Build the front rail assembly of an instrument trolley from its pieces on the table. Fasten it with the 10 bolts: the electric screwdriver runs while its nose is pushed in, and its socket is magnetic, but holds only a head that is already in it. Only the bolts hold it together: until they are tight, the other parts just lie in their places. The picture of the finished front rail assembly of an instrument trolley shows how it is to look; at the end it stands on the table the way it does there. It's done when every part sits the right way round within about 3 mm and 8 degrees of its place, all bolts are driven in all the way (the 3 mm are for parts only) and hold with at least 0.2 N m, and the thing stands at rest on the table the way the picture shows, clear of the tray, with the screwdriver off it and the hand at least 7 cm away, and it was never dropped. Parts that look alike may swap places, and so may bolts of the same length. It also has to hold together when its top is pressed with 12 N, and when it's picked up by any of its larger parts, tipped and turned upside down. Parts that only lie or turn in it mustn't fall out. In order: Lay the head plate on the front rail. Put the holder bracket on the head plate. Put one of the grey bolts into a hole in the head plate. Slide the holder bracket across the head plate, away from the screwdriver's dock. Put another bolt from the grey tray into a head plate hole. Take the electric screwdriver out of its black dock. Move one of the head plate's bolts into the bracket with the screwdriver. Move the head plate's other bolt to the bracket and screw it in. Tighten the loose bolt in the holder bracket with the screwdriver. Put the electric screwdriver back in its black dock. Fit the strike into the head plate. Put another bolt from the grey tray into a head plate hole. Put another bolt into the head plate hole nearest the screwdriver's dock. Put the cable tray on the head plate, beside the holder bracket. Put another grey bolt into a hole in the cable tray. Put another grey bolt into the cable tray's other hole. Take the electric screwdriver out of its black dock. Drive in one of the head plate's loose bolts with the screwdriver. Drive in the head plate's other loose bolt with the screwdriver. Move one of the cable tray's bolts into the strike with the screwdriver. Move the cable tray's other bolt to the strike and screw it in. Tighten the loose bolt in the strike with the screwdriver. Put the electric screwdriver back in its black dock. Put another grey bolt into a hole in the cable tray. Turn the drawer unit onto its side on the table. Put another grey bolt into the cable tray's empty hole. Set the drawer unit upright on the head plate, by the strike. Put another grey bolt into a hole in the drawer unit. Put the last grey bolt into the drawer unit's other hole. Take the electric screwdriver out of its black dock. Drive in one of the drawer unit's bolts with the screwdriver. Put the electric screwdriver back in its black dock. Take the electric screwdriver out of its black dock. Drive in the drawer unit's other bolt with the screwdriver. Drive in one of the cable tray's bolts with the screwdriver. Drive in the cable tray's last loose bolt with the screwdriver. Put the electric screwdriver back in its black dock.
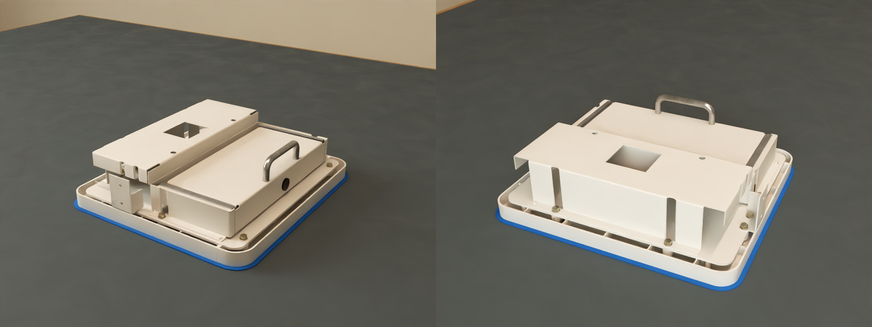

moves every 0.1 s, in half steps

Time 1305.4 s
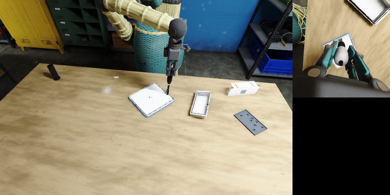C547 R538636423499600501493501400033e446571499

hold
R500498500
R500482500
R500466500500498500500e502498502
R500468500
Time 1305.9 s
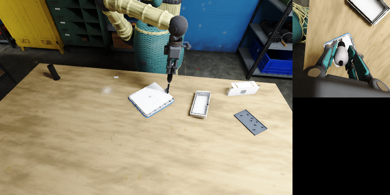C547 R538632423498600501494501400033e446570499

hold
hold
R500496502
hold
hold
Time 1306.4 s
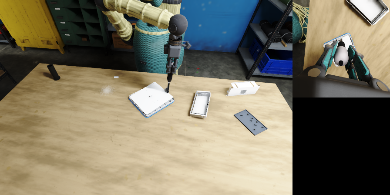C547 R538632423499600501494500400033e446570499

hold
hold
R500498500
R500502500
R502506500
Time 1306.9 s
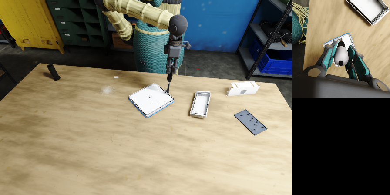C547 R538632423499600501494501400033e446570499

R502508502
R502508502
R500508500
R500508500
R500506500
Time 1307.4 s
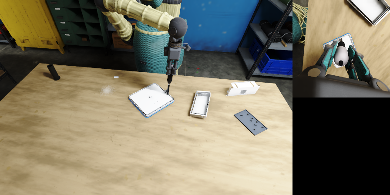C547 R539635423499600501494501400033e446571499

R500504502
R500504500
hold
R500500500
R500502500500504500500
